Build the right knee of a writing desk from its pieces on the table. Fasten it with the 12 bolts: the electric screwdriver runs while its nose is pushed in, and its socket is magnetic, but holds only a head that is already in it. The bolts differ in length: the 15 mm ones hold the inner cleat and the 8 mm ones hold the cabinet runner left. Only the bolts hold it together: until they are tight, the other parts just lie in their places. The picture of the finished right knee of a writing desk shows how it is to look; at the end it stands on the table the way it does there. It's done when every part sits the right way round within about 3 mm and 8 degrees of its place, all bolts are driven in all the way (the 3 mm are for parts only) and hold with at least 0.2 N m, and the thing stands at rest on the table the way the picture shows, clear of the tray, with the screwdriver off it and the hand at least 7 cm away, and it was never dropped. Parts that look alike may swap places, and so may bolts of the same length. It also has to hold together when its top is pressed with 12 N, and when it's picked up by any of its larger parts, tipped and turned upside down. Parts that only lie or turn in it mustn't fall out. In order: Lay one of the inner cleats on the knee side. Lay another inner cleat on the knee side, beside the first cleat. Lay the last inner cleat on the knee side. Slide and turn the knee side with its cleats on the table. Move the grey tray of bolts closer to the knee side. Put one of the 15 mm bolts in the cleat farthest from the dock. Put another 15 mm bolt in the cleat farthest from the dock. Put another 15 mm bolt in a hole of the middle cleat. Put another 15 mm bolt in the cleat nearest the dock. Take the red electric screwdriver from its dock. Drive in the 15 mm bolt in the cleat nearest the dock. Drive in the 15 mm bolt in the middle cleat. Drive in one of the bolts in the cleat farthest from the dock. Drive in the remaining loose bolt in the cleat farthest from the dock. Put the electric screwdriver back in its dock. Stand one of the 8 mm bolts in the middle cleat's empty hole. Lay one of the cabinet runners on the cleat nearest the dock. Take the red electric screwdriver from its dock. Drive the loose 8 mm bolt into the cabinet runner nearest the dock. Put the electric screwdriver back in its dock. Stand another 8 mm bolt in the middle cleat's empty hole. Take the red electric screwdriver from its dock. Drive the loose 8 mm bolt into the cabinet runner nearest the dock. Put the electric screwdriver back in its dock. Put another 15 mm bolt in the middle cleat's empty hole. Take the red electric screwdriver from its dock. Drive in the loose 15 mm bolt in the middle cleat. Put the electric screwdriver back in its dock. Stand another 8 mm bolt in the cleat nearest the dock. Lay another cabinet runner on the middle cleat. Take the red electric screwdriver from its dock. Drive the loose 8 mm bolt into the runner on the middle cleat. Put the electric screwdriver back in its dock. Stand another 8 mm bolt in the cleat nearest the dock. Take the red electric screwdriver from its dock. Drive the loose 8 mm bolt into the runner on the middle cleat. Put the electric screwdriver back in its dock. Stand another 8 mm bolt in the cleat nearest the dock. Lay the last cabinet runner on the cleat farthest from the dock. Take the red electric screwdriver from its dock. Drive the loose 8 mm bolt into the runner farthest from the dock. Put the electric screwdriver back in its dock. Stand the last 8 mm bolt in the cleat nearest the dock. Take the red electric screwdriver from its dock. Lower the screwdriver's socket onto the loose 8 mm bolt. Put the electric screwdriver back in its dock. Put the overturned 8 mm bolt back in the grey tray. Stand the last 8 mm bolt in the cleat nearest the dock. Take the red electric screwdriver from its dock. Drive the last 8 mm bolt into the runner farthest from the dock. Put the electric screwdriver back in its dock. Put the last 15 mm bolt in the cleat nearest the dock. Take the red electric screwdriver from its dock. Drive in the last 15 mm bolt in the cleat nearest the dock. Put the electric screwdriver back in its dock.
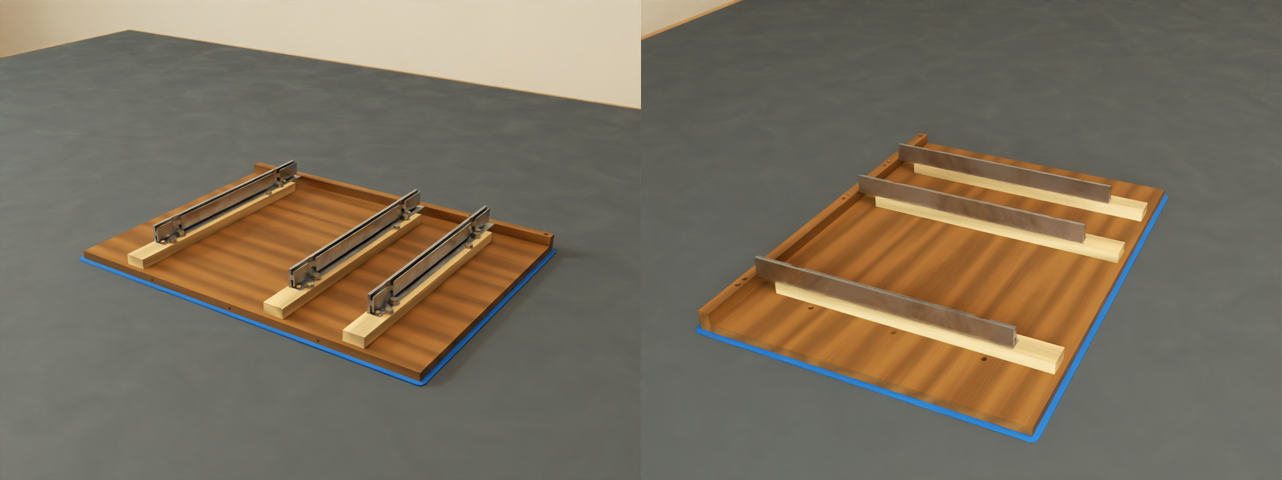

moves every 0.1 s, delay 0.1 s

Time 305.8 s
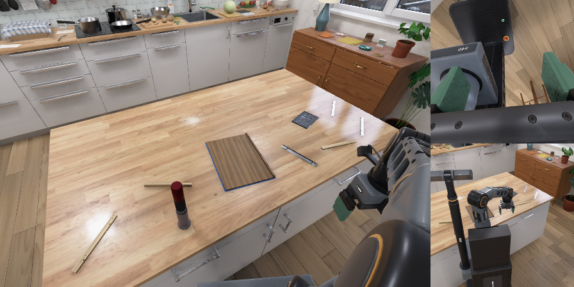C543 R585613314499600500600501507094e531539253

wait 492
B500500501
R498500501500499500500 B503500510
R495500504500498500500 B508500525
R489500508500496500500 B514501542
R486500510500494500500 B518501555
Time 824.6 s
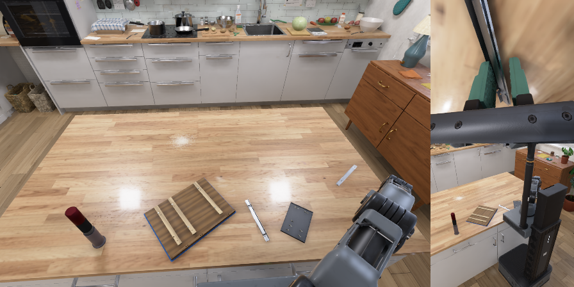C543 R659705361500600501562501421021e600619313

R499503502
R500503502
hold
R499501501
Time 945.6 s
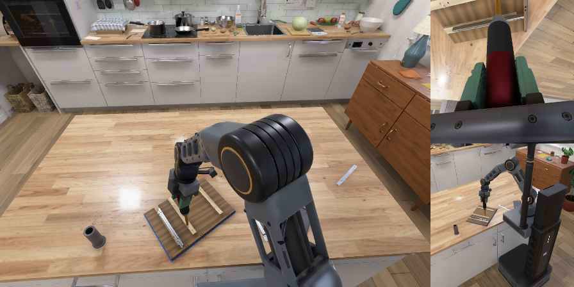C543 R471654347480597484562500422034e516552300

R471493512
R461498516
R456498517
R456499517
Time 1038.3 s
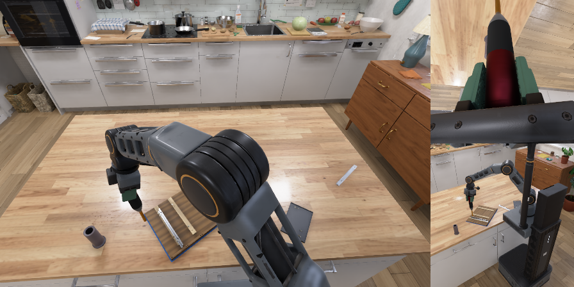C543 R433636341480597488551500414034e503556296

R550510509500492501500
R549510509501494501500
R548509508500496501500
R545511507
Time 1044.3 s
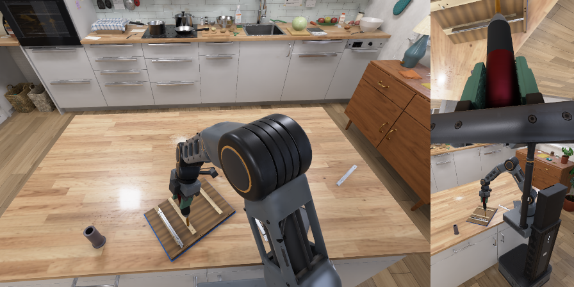C543 R472655347479596483562500422034e516552301

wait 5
R501499499
R502500499
R502500500
hold
hold
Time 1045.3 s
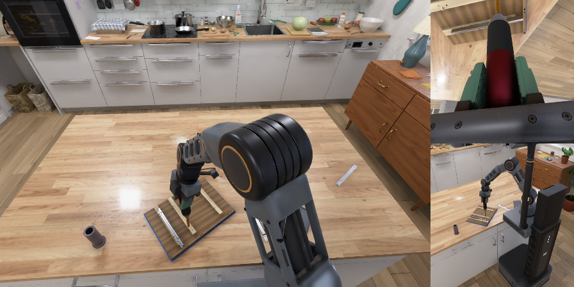C543 R472656347479596483562500422034e516552301

R500500500
hold
R500501500
R499501500
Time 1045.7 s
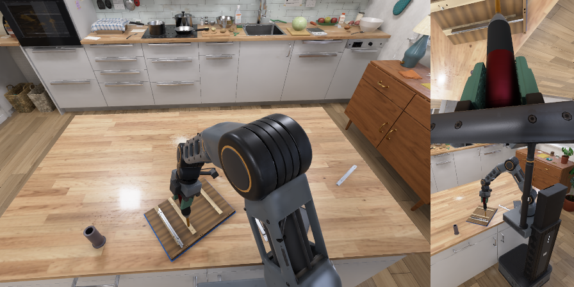C543 R472656347479596483562500422034e516552301

R499502500
R499502500
hold
hold
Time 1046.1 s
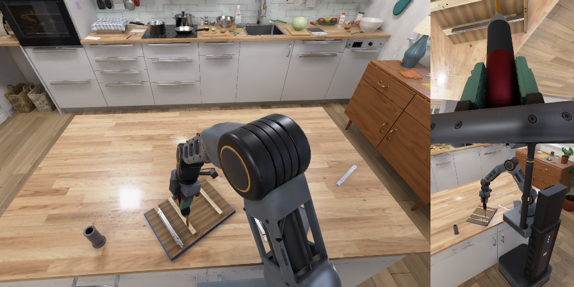C543 R472656347479596483562500422034e516552301

R500501500
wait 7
R500501499
hold
R500500499
R501500499
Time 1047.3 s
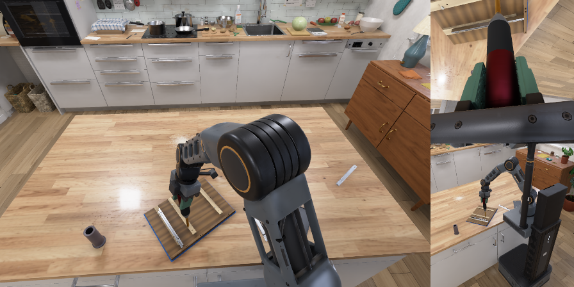C543 R472656347479596484562500422034e516552301

hold
R501501501
R500501501
R499501501
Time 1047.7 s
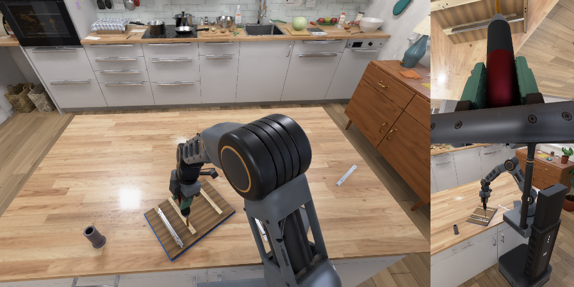C543 R472656347479596483562500422034e516552301

hold
R499500500
R499500499
R500501499
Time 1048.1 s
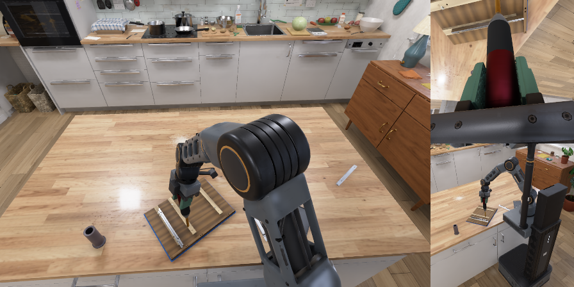C543 R471656347479596483562500422034e516552301

hold
R500501501
hold
hold
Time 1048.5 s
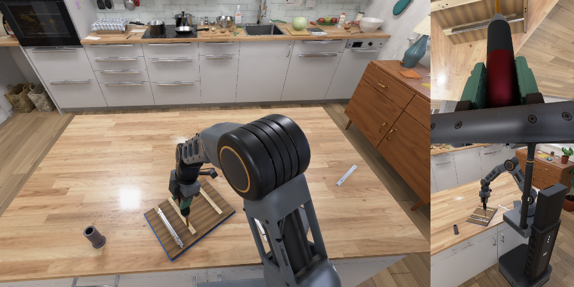C543 R471656347479596483562500422034e516552301

hold
R500501500
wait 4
R500499500
R500494500
R500491500500498500500
R501492501501494500500
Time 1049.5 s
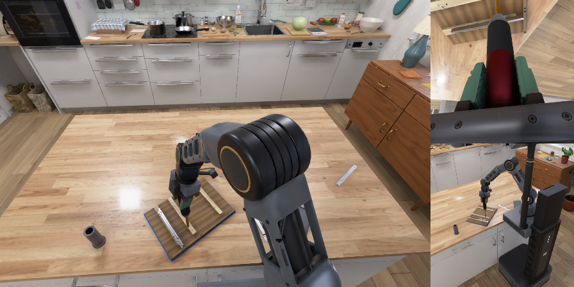C543 R472655347479596483562500422034e516552300

R502495501501491500500
R502497501500488500500
R501497501500486500500
R502497501500484500500
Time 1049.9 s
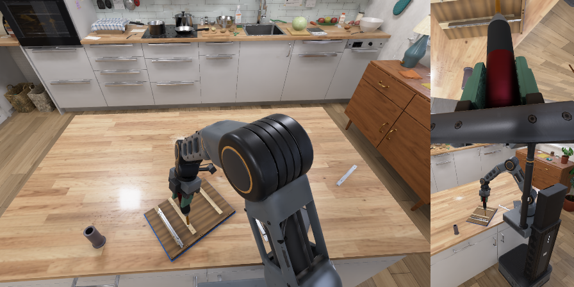C543 R472653347481596481572500430034e516552300

R502497501500485500500
R502498501500486500500
R502498502500489500500
R502498501500492500500
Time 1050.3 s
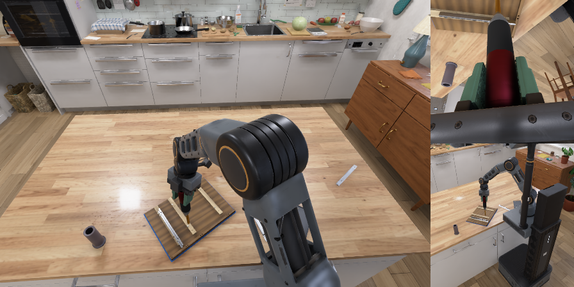C543 R473652347486596478586500448034e515553302

R501498501500495500500
hold
R500498500
hold
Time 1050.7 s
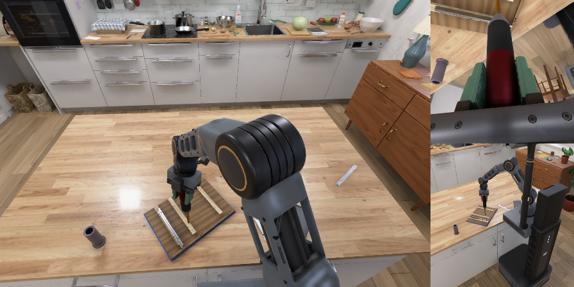C543 R473652348488596476590500456034e515553302

hold
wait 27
R500499499
R499500497
R498501495
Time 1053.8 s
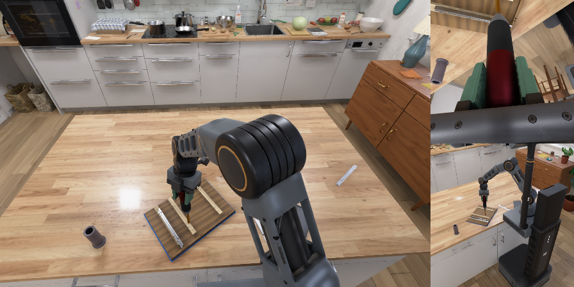C543 R473652347488596476590500455034e515553302

R497502495
R497503496
R499503498
R500503499
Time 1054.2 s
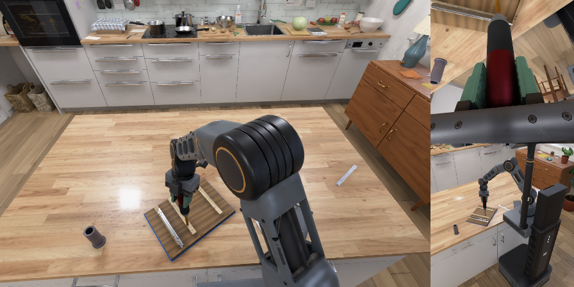C543 R472654346488596476590500456034e514553302

R501502500
R501501500
R500500501
R500500500
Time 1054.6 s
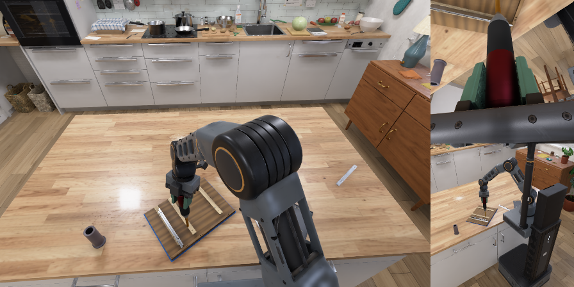C543 R472655346488596476590500455034e514554302

hold
R500499500
hold
hold
hold
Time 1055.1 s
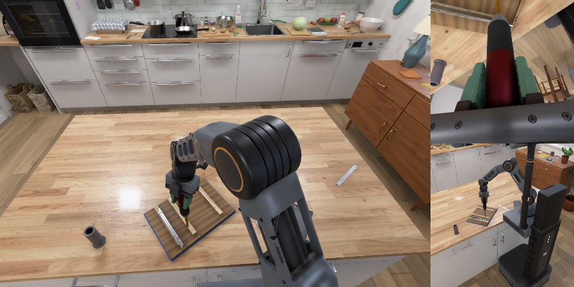C543 R472655346488596476590500455034e514554302

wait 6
R501500501
R501500502
R501500502
R500500500
hold
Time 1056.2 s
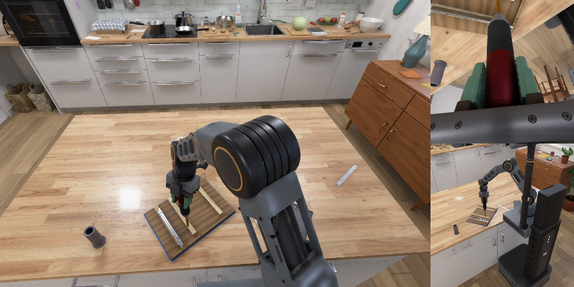C543 R472656346488596476590500455034e514554303

hold
R500500500
hold
R500501500
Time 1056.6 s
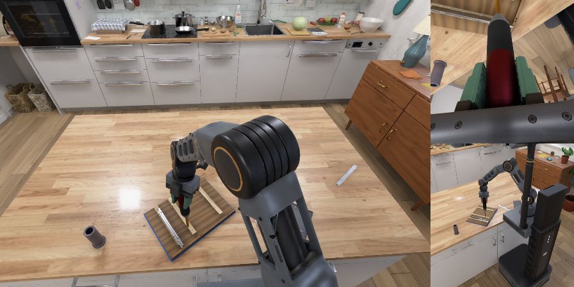C543 R472656346488596476590500455034e514554303

R501502500
hold
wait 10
R500501499
hold
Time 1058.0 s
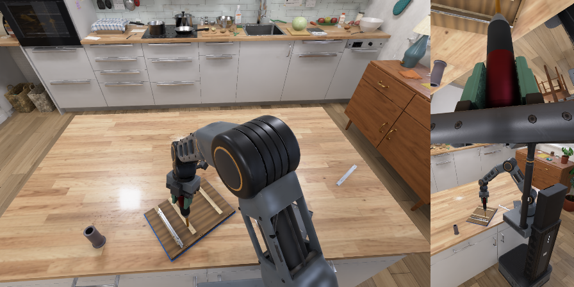C543 R472656346488596476590500455034e514554303

hold
R501500500
R501500501
R500501501
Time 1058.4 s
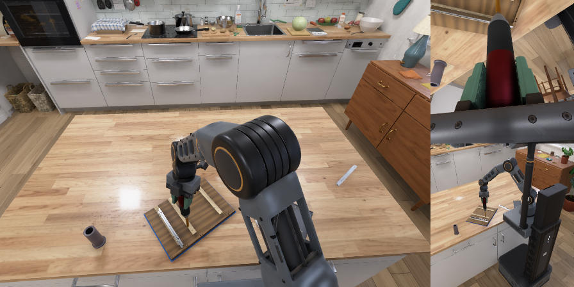C543 R472656346488596476590501456034e514554303

R499501501
hold
R499501500
hold
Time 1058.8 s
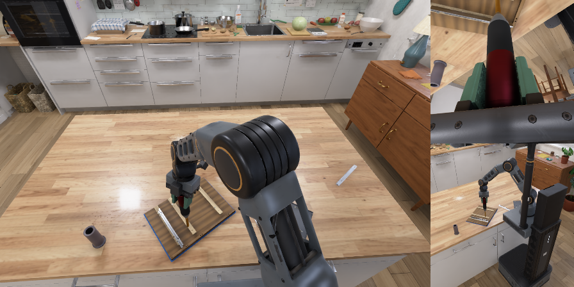C543 R472656346488596476590500455034e514554303

R500500499
R500500500
R501501501
hold
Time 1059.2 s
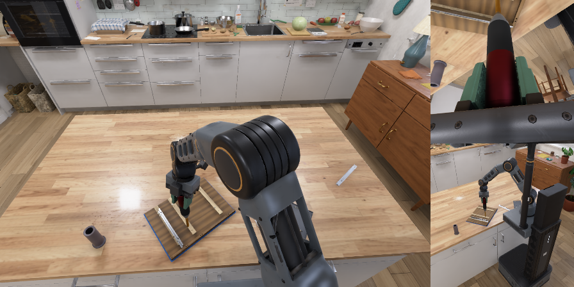C543 R472656346488596476590500455034e514554303

hold
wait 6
R500499500
R500495500
R500492499501501500500
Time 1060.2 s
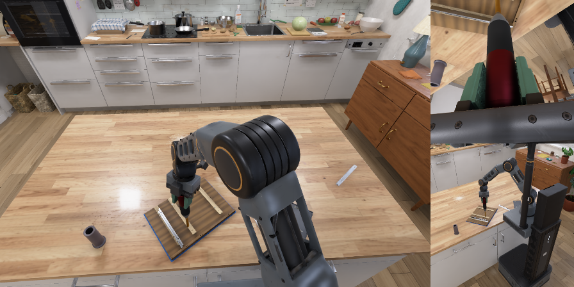C543 R472656346488596476590500455034e514554303

R500492499500505500500
R501495501500509500500
R501497503500512500500
R501497502500514500500
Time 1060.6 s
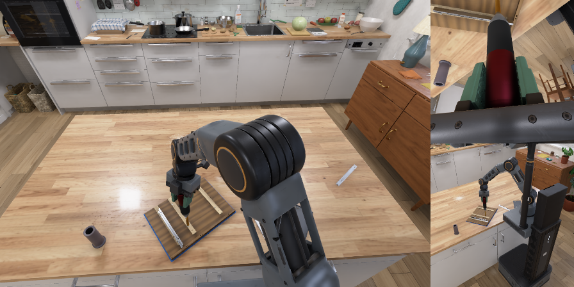C543 R472654346486596477586500449034e515553302

R501497502500515500500
R501497502500515501500
R501497502500515500500
R501497503500512500500
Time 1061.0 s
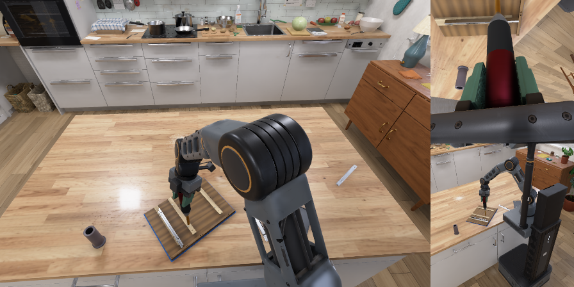C543 R473653347481596481573500432034e517552300

R501497502500508500500
R501498501500505500500
hold
hold
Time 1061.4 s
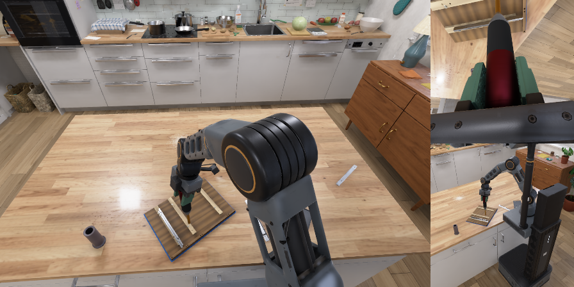C543 R473652348479596483563500423034e517551300

hold
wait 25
R500499499
R498500497
R496502496
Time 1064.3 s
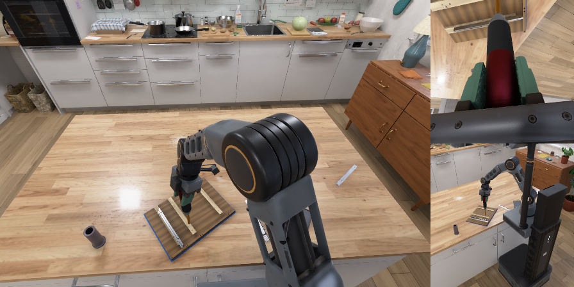C543 R473652348479596483563500422034e517551300

R496503496
R498503498500501500500
R499503500
R500502500
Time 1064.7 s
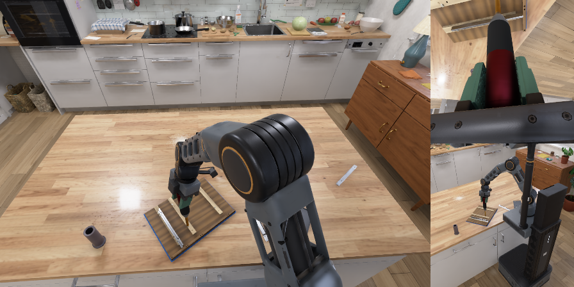C543 R471654346479596484562500422034e516551300

hold
R501500500
hold
R500500500
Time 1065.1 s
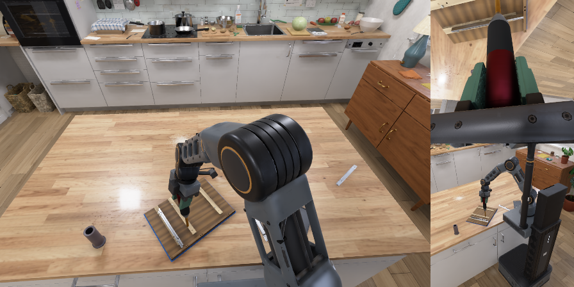C543 R471655346479596484562500421034e516552300

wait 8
R501499500
R501500500
hold
R500500500
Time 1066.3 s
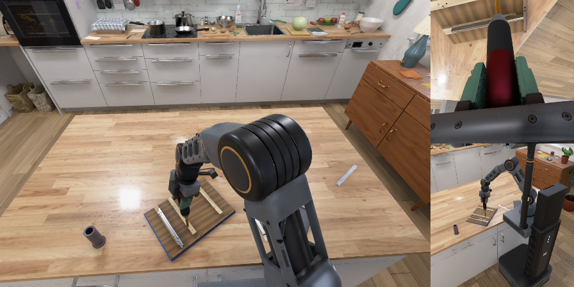C543 R471655346479596484562500421034e516552300

R500500500
R500500500
R501500500
R501501500
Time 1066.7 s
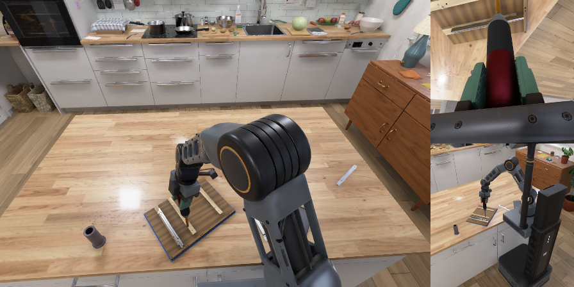C543 R471656346479596484562500421034e516552301

hold
hold
R500502501
hold
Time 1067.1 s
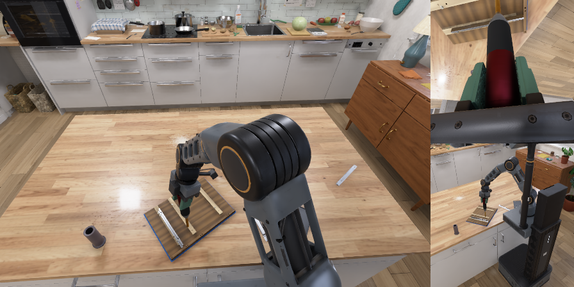C543 R471656346479596484562500421034e516552301

hold
hold
hold
hold
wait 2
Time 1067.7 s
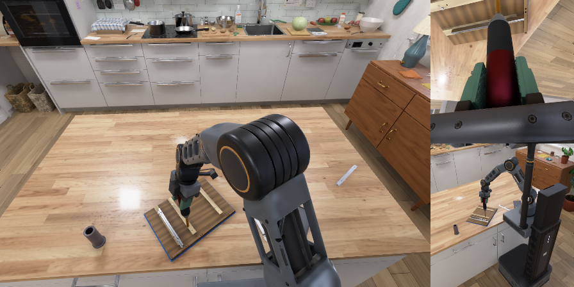C543 R471656347479596484562500421034e516552301

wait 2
R500501500
hold
R500502500
hold
R500503500
hold
R500503500
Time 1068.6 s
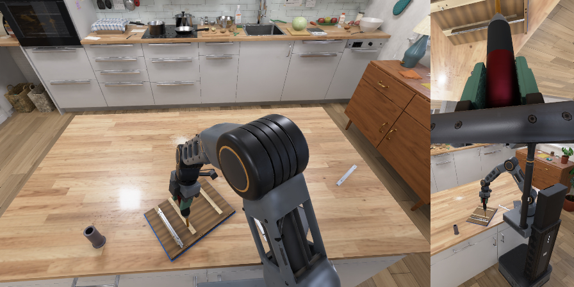C543 R471657347479596484562500422034e515553301

hold
R500503500
hold
hold
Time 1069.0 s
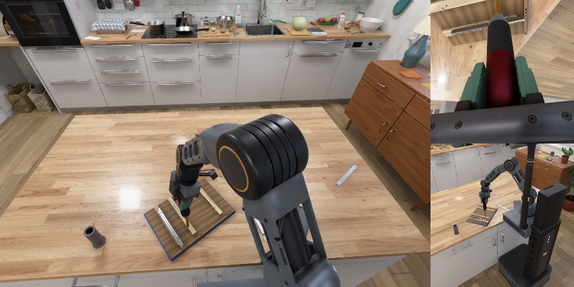C543 R471657347479596484562500422034e515553302

hold
hold
R500503500
hold
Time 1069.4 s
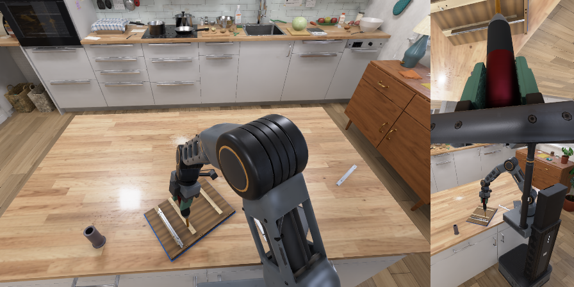C543 R471657347479596484562500422034e515553302

hold
hold
hold
hold
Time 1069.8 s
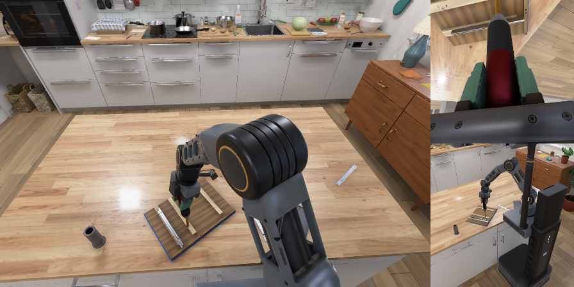C543 R471657347479596484562500422034e515553302

R500503500
hold
R500503500
hold
